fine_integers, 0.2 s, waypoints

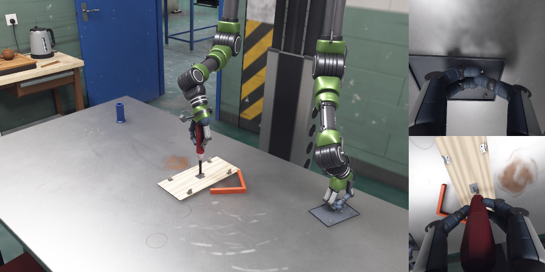R 468 -43 153, 1 1 -100, -26 -97 -1, 19, tips 0 -18 144, 12 18 146, -12 17 145. L 283 440 1, -1 4 -100, -92 38 3, 0, tips 0 4 127, 12 -3 129, -12 -4 130. Base. Camera 1408 801 836, -67 -59 -46, -67 75 2
46759,-4269,15258,-31061,4131,-98,1867,0,-1803,14445,1152,1824,14579,-1151,1723,14516,28303,43986,117,-17335,26004,638,0,0,400,12685,1152,-307,12907,-1151,-382,12963,0,0,0

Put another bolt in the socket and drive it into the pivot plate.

46655,-4334,14794,-31077,4128,-78,386,0,141,13651,1151,136,13993,-1151,218,13975,28280,43950,702,-17348,25997,656,0,0,352,12754,1151,-204,12895,-1152,-194,12862,-13,-18,0
